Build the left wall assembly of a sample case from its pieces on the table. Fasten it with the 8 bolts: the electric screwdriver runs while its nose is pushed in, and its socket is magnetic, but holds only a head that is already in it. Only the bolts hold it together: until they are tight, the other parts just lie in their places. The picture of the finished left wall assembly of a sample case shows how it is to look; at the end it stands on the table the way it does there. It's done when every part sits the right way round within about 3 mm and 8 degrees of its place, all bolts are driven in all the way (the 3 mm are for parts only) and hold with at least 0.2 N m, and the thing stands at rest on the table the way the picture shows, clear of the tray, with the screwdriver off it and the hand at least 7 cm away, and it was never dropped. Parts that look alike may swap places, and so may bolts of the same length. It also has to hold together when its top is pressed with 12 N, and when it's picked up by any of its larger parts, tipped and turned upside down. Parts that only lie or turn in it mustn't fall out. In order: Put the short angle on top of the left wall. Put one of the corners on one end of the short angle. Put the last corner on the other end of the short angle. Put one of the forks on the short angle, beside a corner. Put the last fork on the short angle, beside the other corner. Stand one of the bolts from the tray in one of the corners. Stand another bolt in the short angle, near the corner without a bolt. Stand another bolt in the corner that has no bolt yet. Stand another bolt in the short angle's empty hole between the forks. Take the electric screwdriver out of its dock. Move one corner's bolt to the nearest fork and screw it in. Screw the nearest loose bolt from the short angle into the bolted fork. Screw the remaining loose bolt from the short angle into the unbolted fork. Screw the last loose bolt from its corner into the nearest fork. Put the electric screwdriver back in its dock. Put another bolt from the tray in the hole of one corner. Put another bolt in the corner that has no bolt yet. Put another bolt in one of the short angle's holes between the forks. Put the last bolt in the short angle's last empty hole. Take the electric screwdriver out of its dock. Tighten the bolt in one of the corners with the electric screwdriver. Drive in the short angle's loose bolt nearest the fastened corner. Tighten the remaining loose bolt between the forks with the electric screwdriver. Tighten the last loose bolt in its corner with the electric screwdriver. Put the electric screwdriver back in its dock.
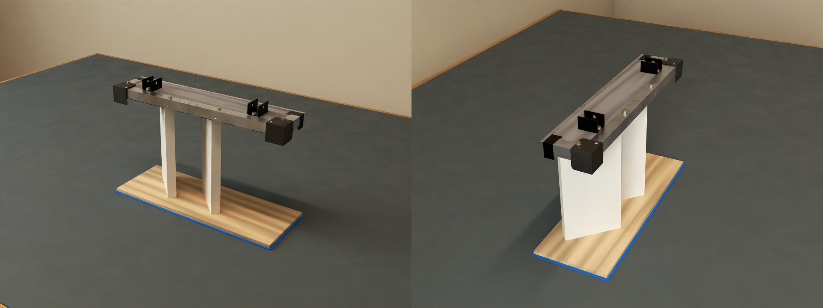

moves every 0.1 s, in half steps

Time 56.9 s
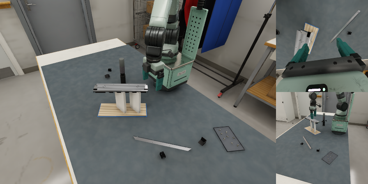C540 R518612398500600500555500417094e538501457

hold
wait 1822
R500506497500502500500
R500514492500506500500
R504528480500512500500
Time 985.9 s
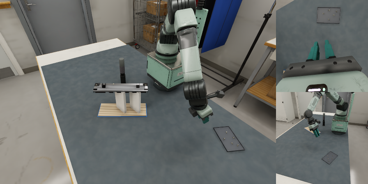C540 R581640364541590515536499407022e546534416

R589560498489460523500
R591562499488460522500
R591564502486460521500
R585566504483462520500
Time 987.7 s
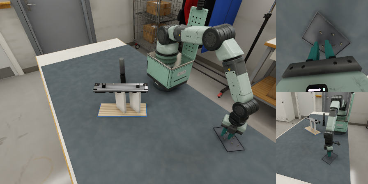C540 R619675366504600506582500443022e589559413

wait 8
R500500500500500500503
R500504500
R501508499
R501510499500500500494
R500510500
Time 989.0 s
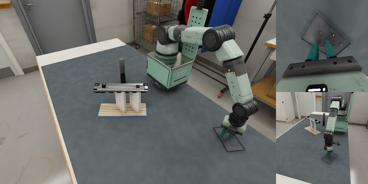C540 R620676366504600506582500443025e589561413

R497510500
R499508499
R500506500
R500506500
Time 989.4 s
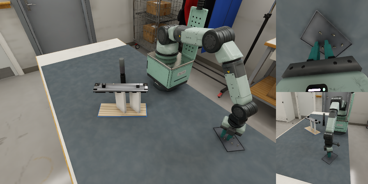C540 R619678366504600506582500443020e589562413

R500506500
R501506499
hold
hold
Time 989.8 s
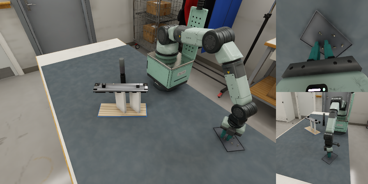C540 R620678366504600506582500443019e589562413

R500500500
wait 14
R500500500500500500480
hold
hold
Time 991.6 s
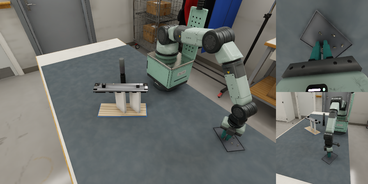C540 R620678366504600506582500443007e589562413

hold
hold
hold
hold
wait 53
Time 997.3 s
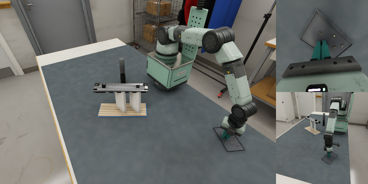C540 R620678366504600506582500443006e589562413

hold
hold
hold
hold
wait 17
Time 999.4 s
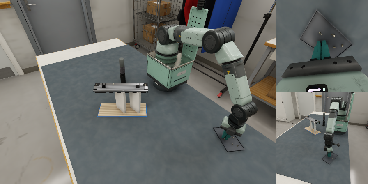C540 R620678366504600506582500443006e589562413

hold
hold
hold
hold
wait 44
